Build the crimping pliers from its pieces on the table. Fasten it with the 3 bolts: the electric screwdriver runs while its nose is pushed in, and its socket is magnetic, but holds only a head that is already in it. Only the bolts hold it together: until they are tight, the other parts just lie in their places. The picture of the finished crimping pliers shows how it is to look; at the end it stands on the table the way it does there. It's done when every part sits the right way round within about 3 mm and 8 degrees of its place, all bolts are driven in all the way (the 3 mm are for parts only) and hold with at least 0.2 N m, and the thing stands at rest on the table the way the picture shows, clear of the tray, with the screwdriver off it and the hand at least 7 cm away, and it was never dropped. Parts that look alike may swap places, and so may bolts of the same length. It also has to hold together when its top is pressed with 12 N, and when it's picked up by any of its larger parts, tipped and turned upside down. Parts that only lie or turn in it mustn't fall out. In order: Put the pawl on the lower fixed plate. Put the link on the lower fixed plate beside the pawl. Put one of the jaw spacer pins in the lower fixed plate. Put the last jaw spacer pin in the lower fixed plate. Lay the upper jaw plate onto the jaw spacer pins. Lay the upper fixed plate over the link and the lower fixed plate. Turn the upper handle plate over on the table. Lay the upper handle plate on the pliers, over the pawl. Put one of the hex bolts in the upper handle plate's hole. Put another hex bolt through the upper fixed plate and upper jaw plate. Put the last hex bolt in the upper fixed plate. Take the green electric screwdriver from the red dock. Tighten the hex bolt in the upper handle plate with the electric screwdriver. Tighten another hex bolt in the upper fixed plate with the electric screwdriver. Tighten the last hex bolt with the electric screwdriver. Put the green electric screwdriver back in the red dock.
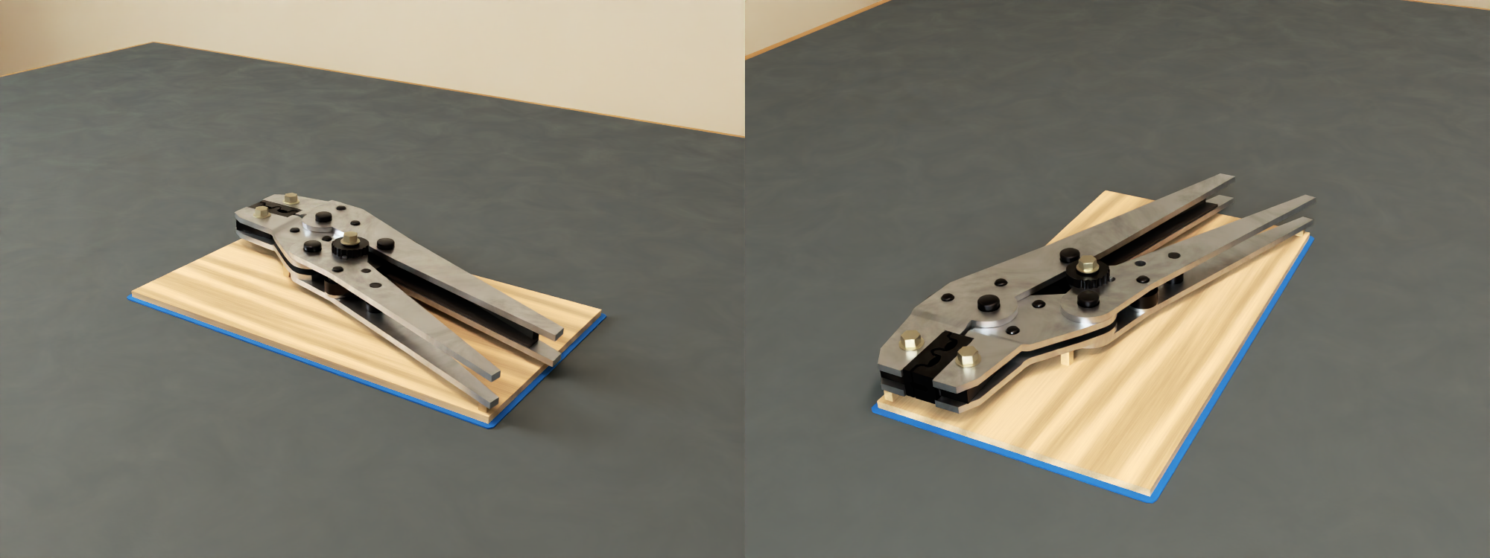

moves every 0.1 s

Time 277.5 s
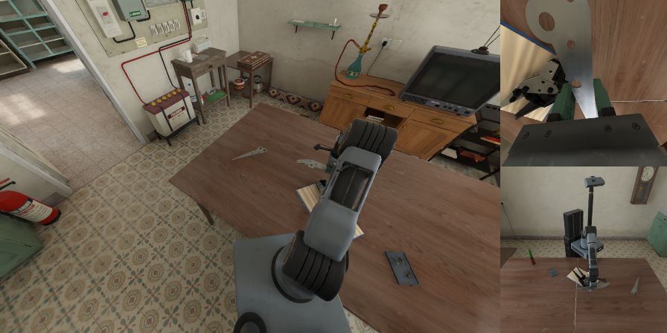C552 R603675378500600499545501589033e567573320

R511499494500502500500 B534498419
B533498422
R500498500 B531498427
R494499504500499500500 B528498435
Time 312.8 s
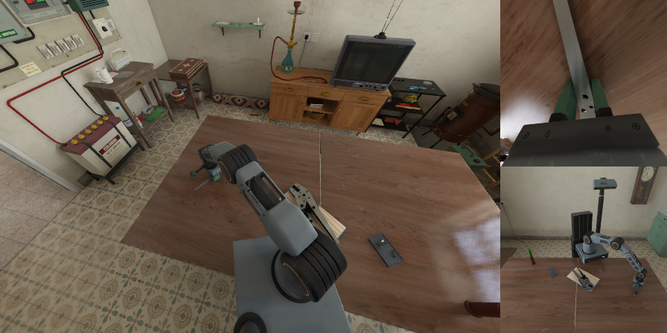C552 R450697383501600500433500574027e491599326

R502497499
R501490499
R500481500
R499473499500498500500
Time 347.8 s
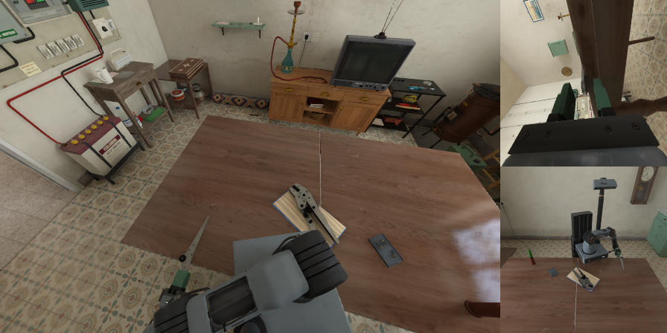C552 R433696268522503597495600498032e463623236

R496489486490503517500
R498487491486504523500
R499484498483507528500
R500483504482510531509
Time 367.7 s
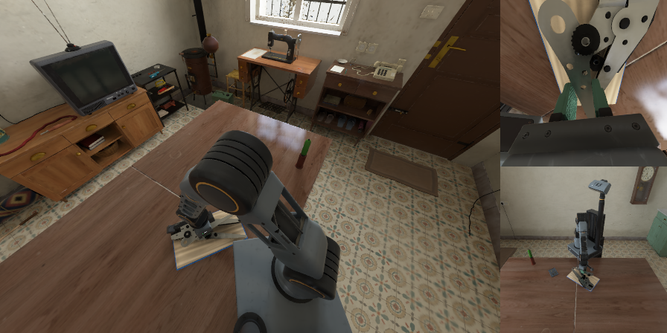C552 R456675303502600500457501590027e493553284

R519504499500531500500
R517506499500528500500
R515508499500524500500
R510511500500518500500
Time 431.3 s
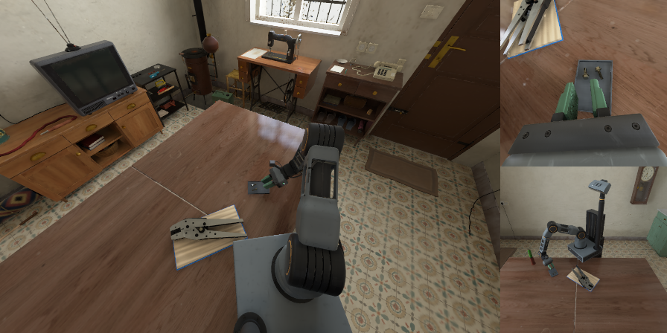C552 R517686363418553478475502597024e550585335

R496501499
R492501499500500500504
R487501498
R483501497
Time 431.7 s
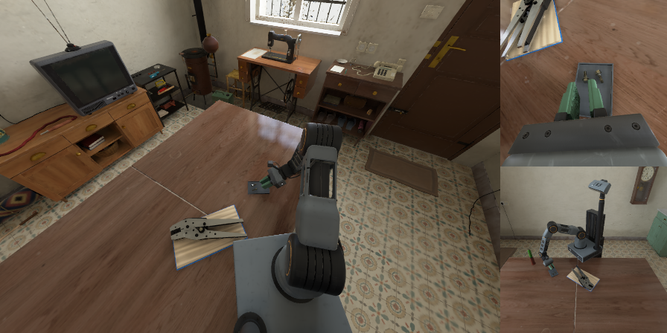C552 R514687363418553478475502597018e548585335

R481502496
R482504496500501500500
R485505497
R489506498
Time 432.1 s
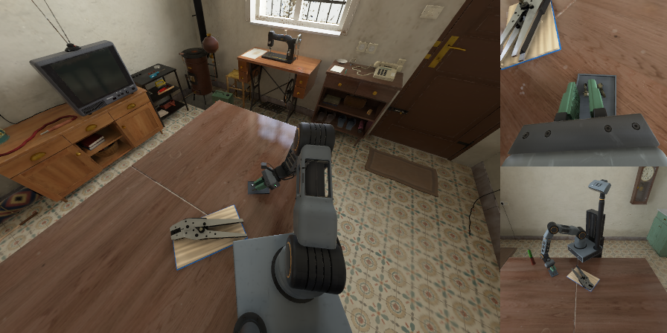C552 R507688361418553479476502597018e544585336

R494508499
R497508499
R499507500
R500504500
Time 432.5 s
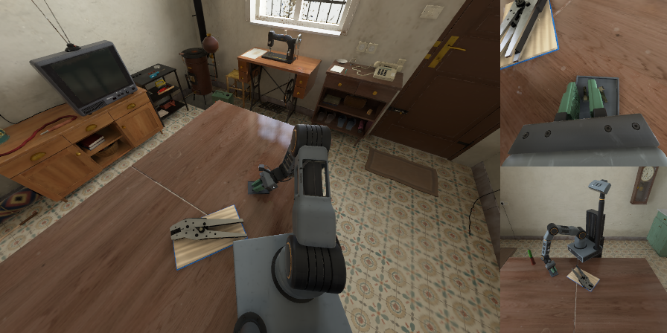C552 R505691361418553479476502597018e543587337

R500503500500500500493
hold
R500501500500500500493
hold
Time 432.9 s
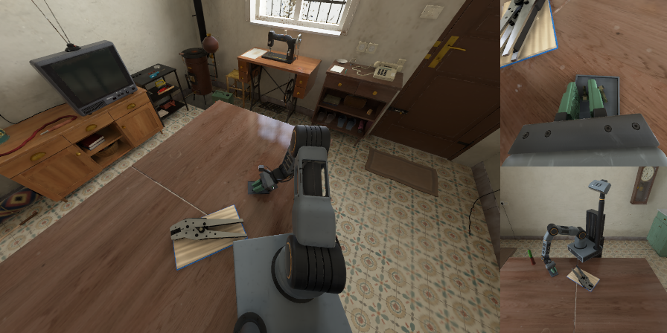C552 R505692361418553479476502597018e543588337

hold
R500500500500500500494
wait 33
R500499500
R500497500
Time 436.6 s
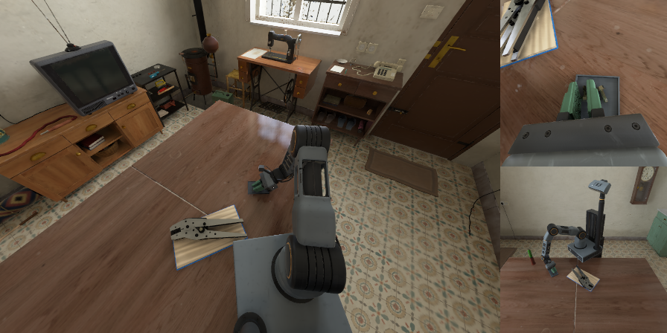C552 R505692361418553479476502597014e543588337

R500494500
R500489500
R499483499
R497477498500499499500
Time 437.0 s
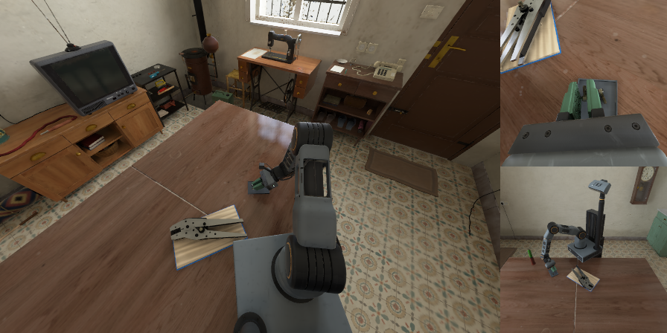C552 R505687361418553479476502597014e542584336

R492474495501496497500
R488474490502493495500
R481479484503489492500
R475486479505486490500
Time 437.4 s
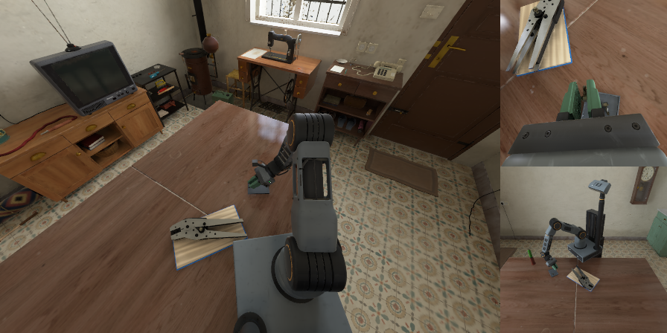C552 R498677356426561471464501593014e537573330

R469493474506482487500
R465498471508480485500
R463501469510478484500
R463501469511478484500
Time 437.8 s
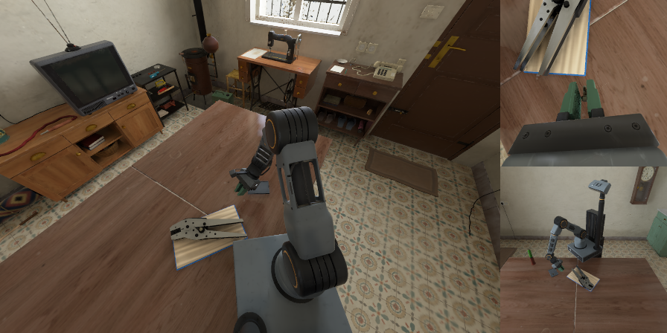C552 R484676344452579462439500579014e522565322

R463501469512478486500
R463501468513478487500
R462499469515478488500
R462496471516477489500
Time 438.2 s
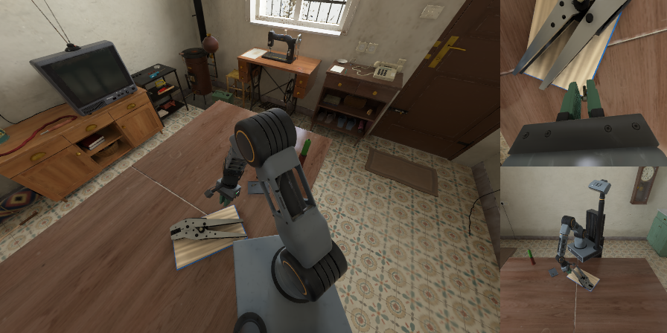C552 R469676332479593469417500555014e507559310

R460495472516478491500
R458497473516478492500
R458497472517478494500
R458497471518478495500
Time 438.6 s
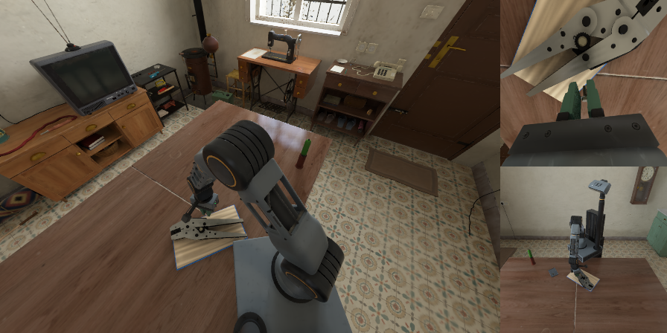C552 R451674321497599489403500525014e495557297

R458497471519478497500
R458498471519478498500
R459500472518478499500
R460500474517479500500
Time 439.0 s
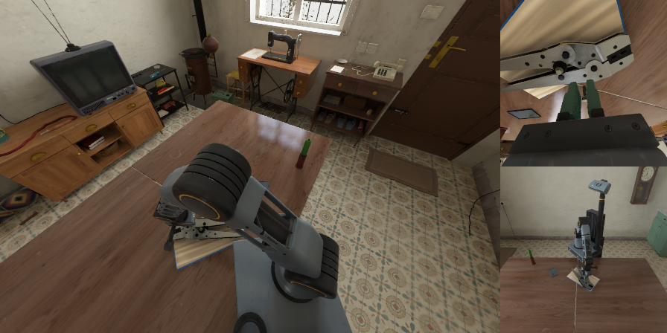C552 R433674309499599516400500494014e486559284

R464503478515482501500
R471506482513485502500
R480511487509489502500
R486515491506493502500
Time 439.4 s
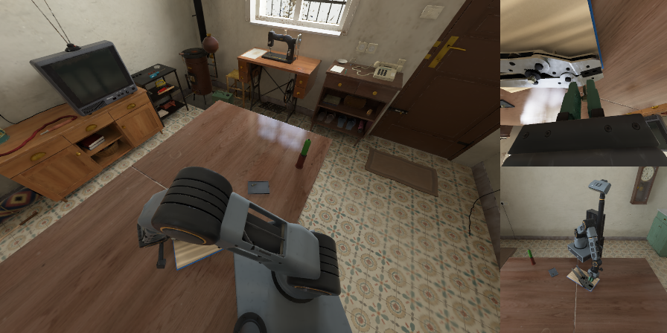C552 R422677302493595531403501474014e479563276

R493517495503496501500
R497515498
R500511500
R501507500
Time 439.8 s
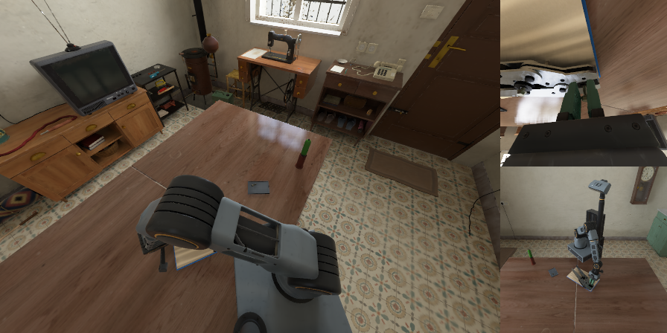C552 R420683301491594533404501472014e475568275

R501504500
hold
hold
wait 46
R500500499
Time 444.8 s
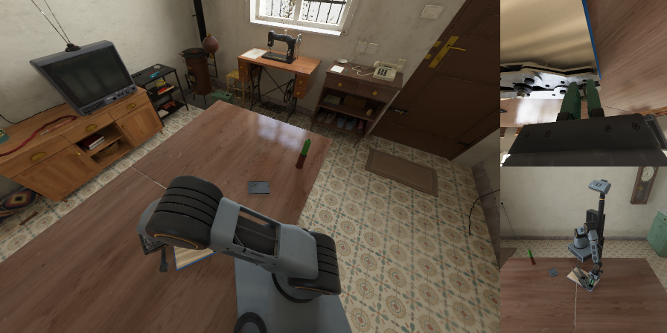C552 R420683301491594533404501472014e474568275

hold
R501501498501500499500
R501501496
R501501495501500499500
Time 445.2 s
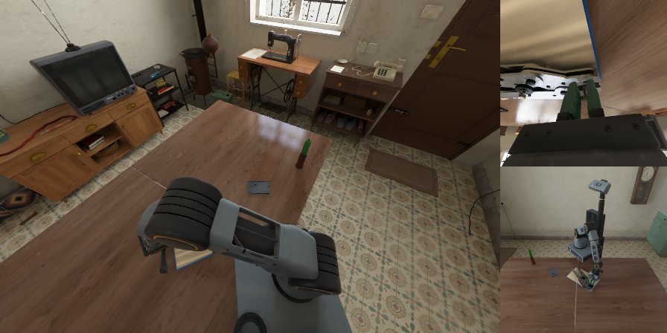C552 R421684300492594534404502472014e474569274

R500501495501500499500
hold
R500500498
hold
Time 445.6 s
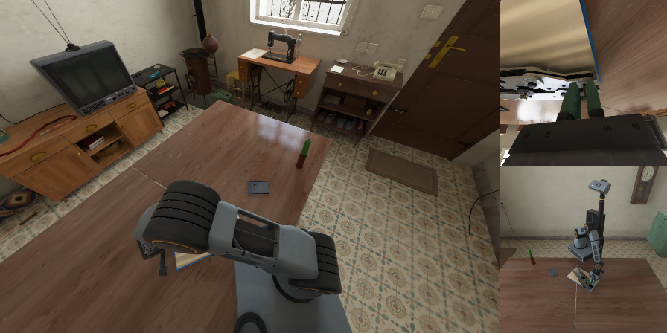C552 R421684299493594534404503472014e474569274

hold
R500500500500500499500
hold
hold
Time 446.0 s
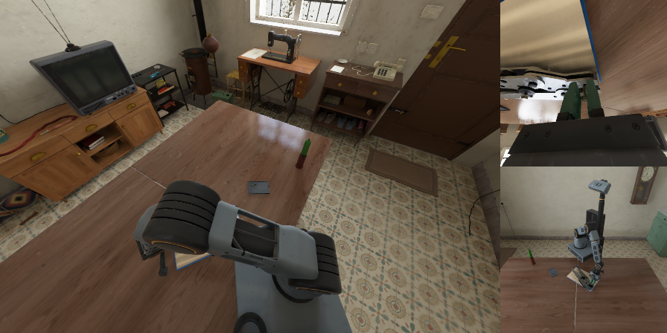C552 R421684299494594534404504472014e474569273

hold
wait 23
R500500501500500502500
R500501501499500504500
R500502501499500504500
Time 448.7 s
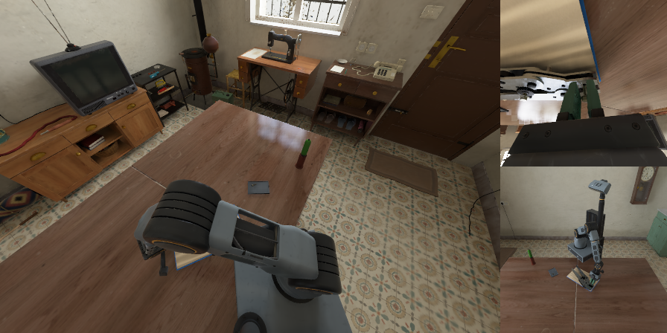C552 R421684299491594534404501472014e474569274

R500503501
hold
R500502500
R500502500
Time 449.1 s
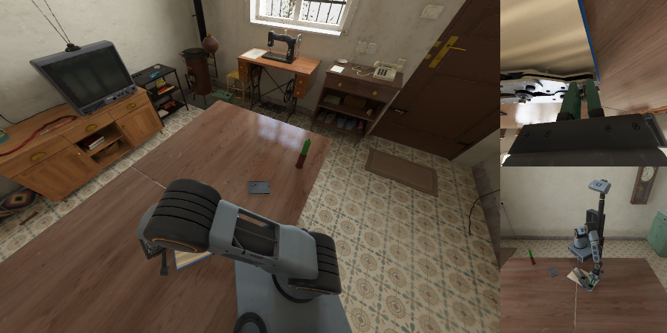C552 R420685299490594534404499472014e474569274

R500503500
hold
R500502500
R500501500
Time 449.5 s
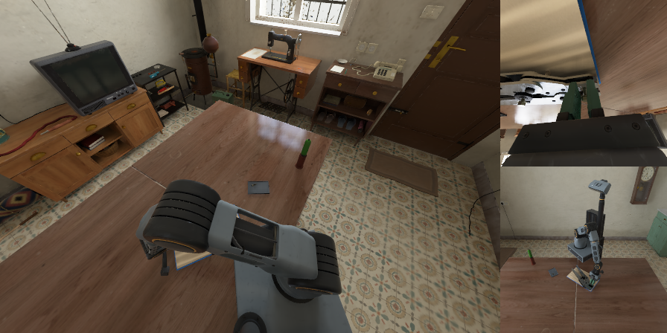C552 R421686299490594533404499472014e473570274

R500502500
R500504500
R500506500
R500505500
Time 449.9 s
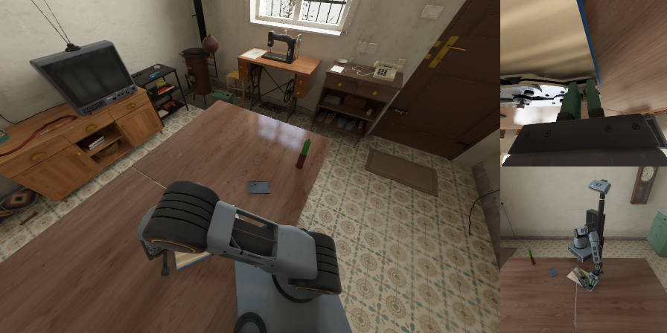C552 R421687299490594534404499472014e473571274

hold
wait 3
R500500500500500500514
R500500500500500500506
hold
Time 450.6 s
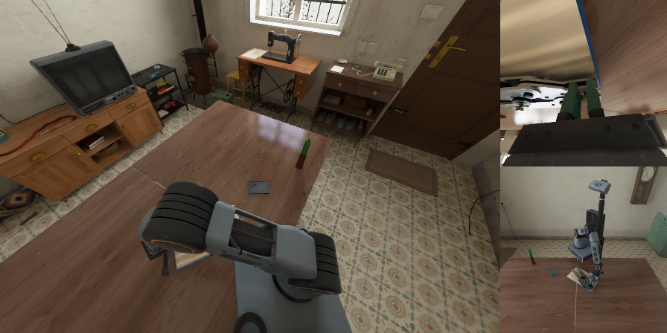C552 R420688299490594534404499472016e472571274

hold
hold
hold
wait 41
R500498500
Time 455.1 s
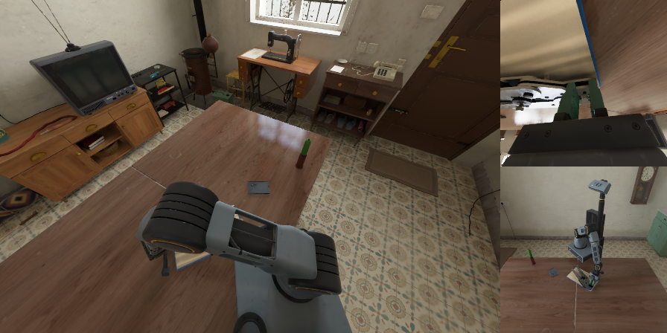C552 R420688299490594534404499472020e472571274

R500494500
R501490500
R502486501499499500500
R504482504498497499500
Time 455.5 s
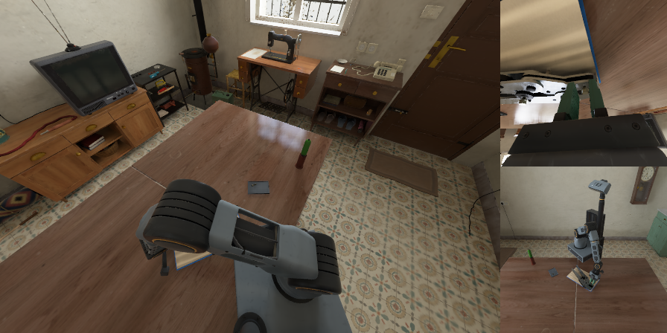C552 R421684299490594533404499471020e474568274

R507479507496494498507
R513481512493490497500
R518485517490486495500
R524491521488482493500
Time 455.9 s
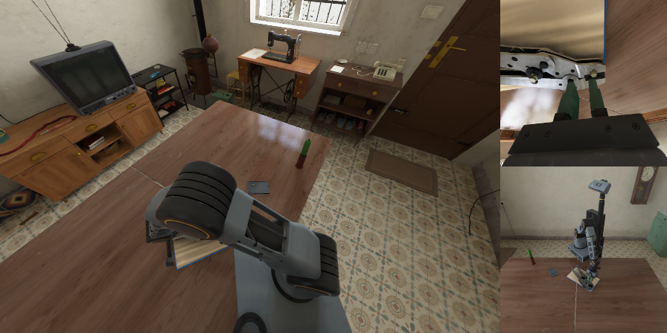C552 R426677304490597523409501459020e481562279

R528495524487480492500
R533499526486478490500
R536500529485475488500
R537501530485474486500
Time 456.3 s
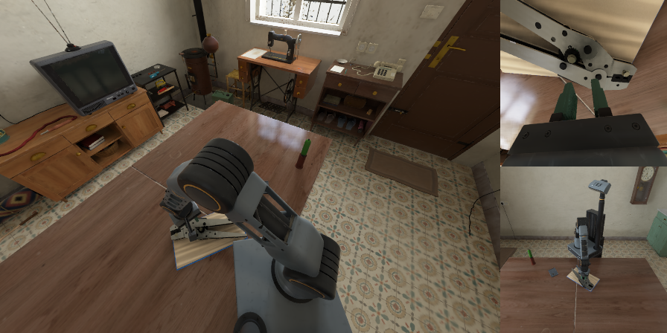C552 R439676314501600501426501433027e487560289

R538500531487474485500
R538500532489474483500
R538500534490473482500
R538501534492473481500
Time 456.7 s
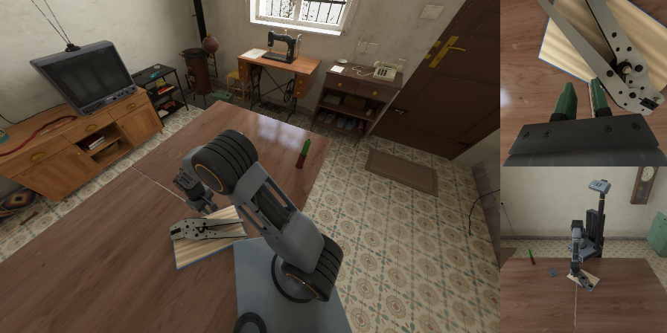C552 R455676327526596487455500411027e488565300

R538500533494474481500
R538500533496474480500
R538500535498474479500
R538498537500473479500
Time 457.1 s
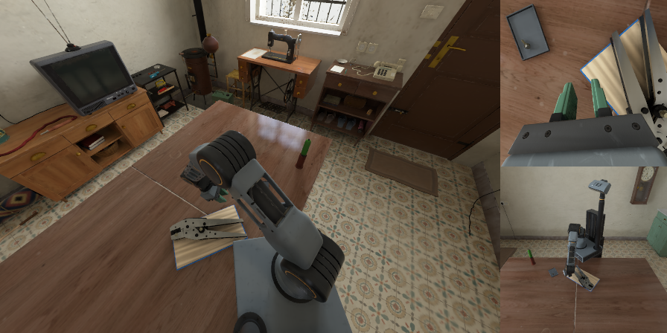C552 R470676341555584495490500400027e487571306

R537495539502473479500
R536496538504474480500
R535498537505475481500
R530503532505478484500
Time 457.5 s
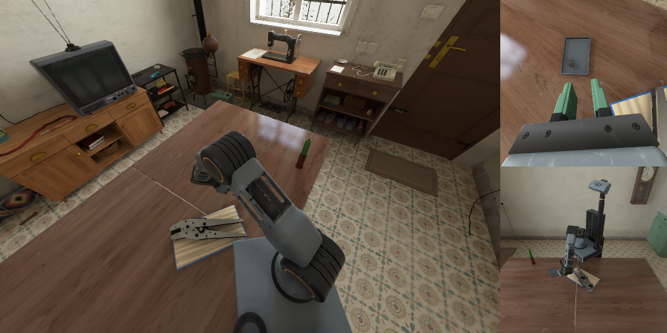C552 R484675354572568516522500402027e488574310

R523507526505482487500
R516513519504486490500
R510517513503490494500
R504519506502494497500
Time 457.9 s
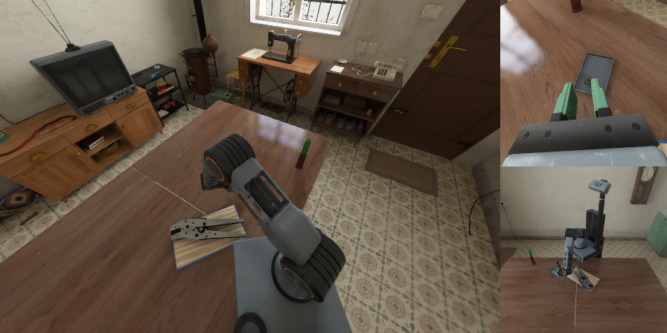C552 R493679364576553537544499410027e487580314

R501518502
R499514500
R500509500
hold
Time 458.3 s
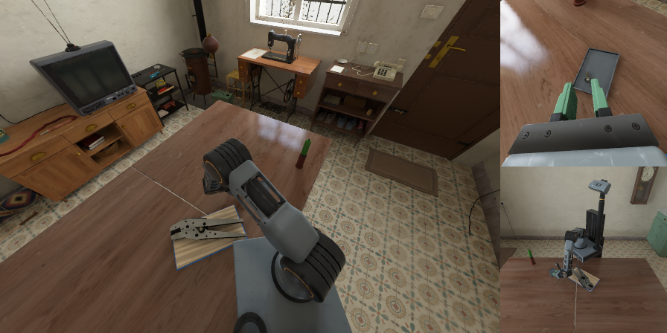C552 R494685365576552539546499411027e485585316

R500501500
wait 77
R500500500500500500494
R502501500
R505501501
R510502503500501500504
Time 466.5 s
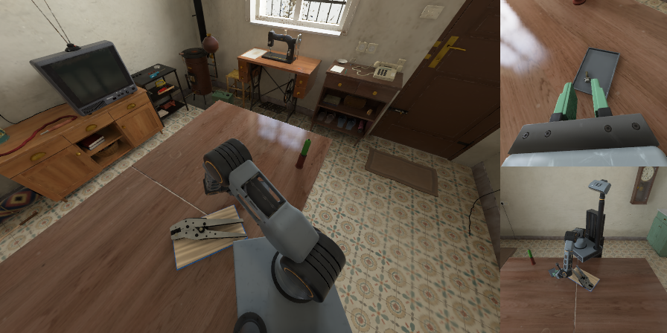C552 R495686365576552539547500411027e486585316

R513502505
R516504506
R516505506
R515507505
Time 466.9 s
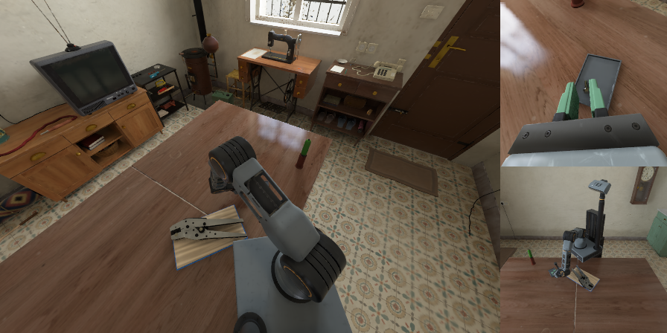C552 R501687367576552539546500411021e489585319

R511507503
R507508502
R503508501
R501507501501501500500
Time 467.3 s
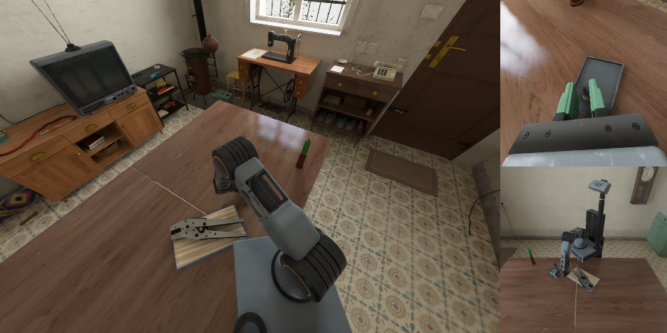C552 R504691368576552539546500411021e490587321

R500505500
R500503500500500500500
R500502500500500500492
R500501500500500500500
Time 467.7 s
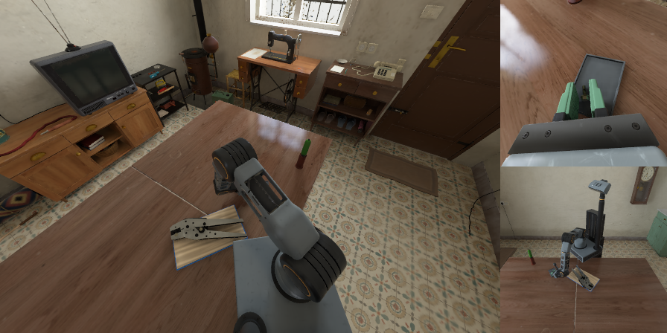C552 R504692368576552539545500411021e489589322

hold
hold
R500500500500500500494
hold
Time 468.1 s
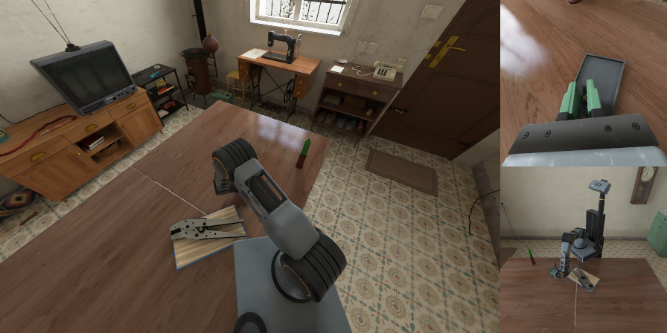C552 R504692368576552539545500411014e489589322

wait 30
R500499500
R500498500
R500494500
R500488500
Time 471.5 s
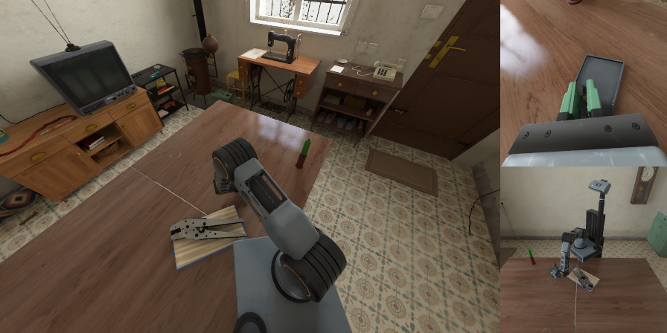C552 R504691368576552539545500411014e489588321

R499481500
R498476499499499501500
R492473497498496503500
R485474493497492505500
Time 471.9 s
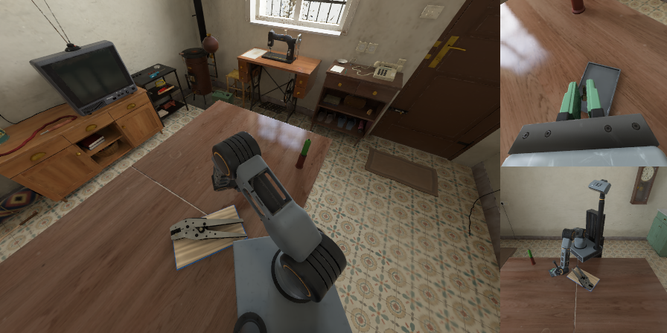C552 R503684368575553539546500411014e491580318

R476478488494488508500
R469484483492484511500
R461491479489481513500
R454497475487477514500
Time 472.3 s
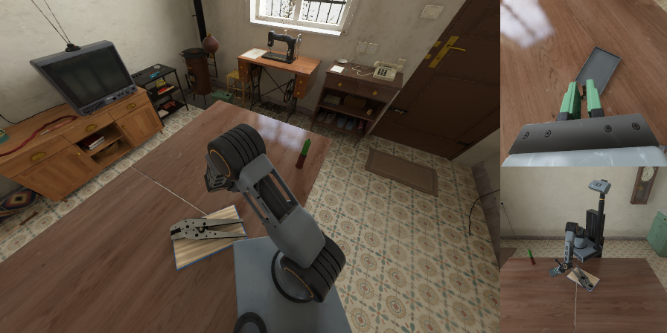C552 R490675361556568547565499424014e492567308

R449500472484475514500
R449500471483475514500
R451500471482475513500
R453501470480475511500
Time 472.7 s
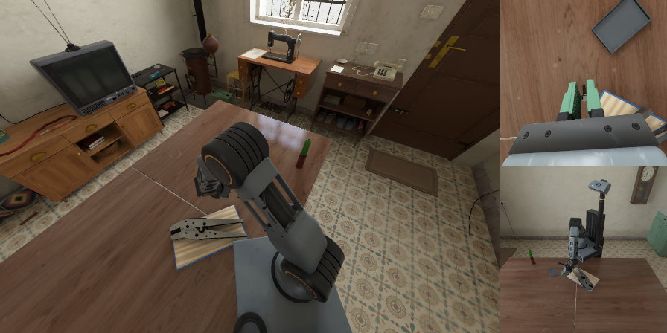C552 R469675349525587543588498452014e493560299

R453501468479475508500
R451501466479475507500
R450501467479475505500
R450500470478475503500
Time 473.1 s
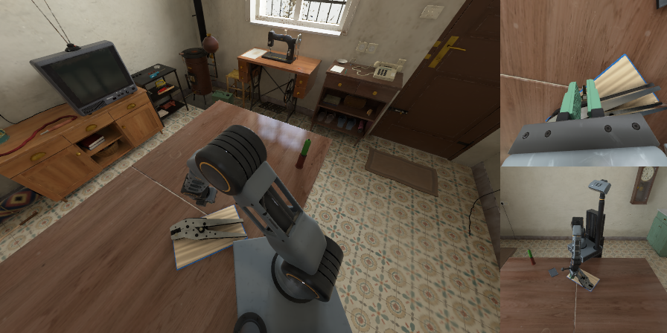C552 R450675335505598520599497486014e491560296

R451499470477475501500
R451498468477474500500
R453498467478475498500
R455499468479476496500
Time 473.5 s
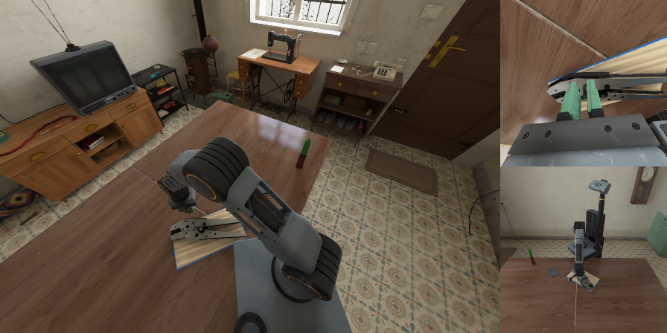C552 R431674322505599491597497523014e483568296

R461502472481478495500
R469506477484482495500
R478511484488487496500
R485515491492491497500
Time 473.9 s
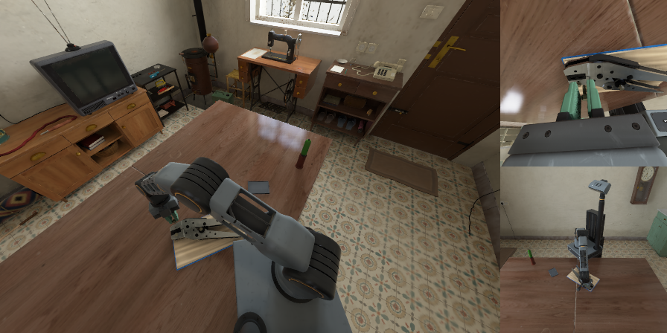C552 R417676313517594471588499547014e472582296

R491517496496495499500
R496516498
R500513500
R501509501500500500500
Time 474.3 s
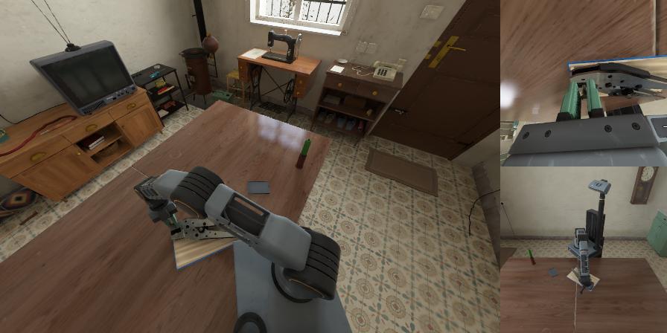C552 R415682312519593469586500551014e469590297

R501505501
hold
R500500500
hold
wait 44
